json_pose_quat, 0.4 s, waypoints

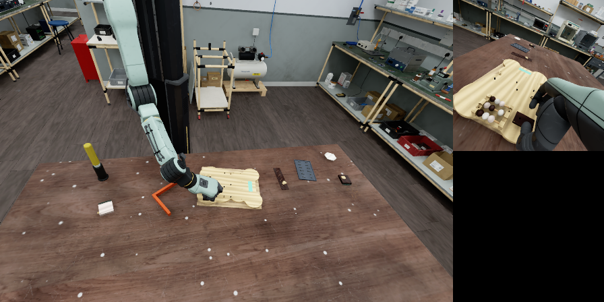R 250 427 806, -21 -10 -97, -32 95 -3, 20, tips 22 29 129, 22 84 131, 8 52 90, -14 48 79. Base. Camera 764 637 1592, -71 -19 -68, -34 94 9
{"arm": {"position": [0.250, 0.427, 0.806], "rotation": [0.111, 0.158, -0.981, 0.032], "gripper": 0.020, "thumb": [0.022, 0.029, 0.129], "index": [0.022, 0.084, 0.131], "middle": [0.008, 0.052, 0.090], "ring": [-0.014, 0.048, 0.079]}, "base": [0.000, 0.000, 0.000]}

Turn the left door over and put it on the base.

{"arm": {"position": [0.251, 0.427, 0.952], "rotation": [0.112, 0.158, -0.981, 0.033], "ring": [-0.014, 0.049, 0.079]}}
